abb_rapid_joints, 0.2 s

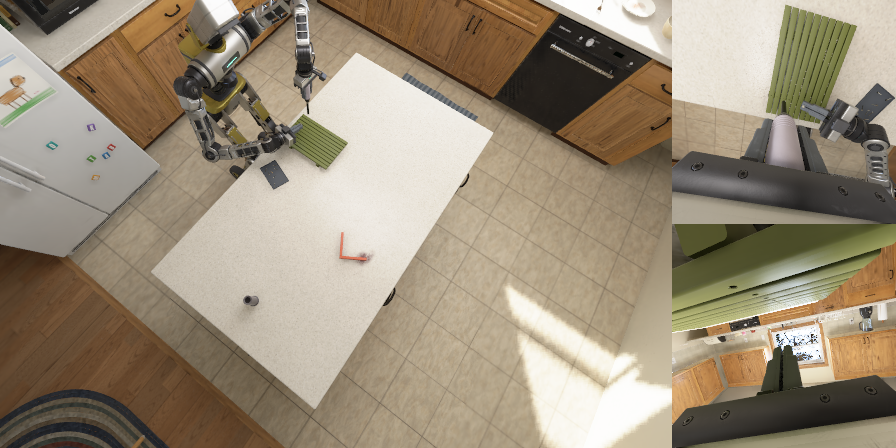R joints 22 26 -36 100 95 -44 119, 449 22 101, 23 95 -19, -97 24 -2, 2. L joints 129 20 -119 84 128 -83 49, 464 88 288, 0 0 -100, -7 -100 0, 34. Torso joints 352. Base. Camera 1066 -690 1364, -13 27 -95, 85 53 4
T_ROB_R: MoveAbsJ [21.9,26.0,-36.3,100.0,94.7,-44.2,118.7], vmax, fine, tool0;
T_ROB_R: g_MoveTo 1.7;
T_ROB_L: MoveAbsJ [129.3,19.9,-118.5,84.5,127.9,-83.1,48.8], vmax, fine, tool0;
T_ROB_L: g_MoveTo 33.8;
Set_torso [352.4];
Set_base [0.0,0.0,0.0];

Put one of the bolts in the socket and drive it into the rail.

T_ROB_R: MoveAbsJ [20.4,19.8,-36.4,95.8,97.6,-42.0,112.1], vmax, fine, tool0;
T_ROB_R: g_MoveTo 0.3;
T_ROB_L: MoveAbsJ [129.2,19.0,-119.8,85.2,128.3,-81.0,49.0], vmax, fine, tool0;
T_ROB_L: g_MoveTo 23.8;
Set_torso [351.6];
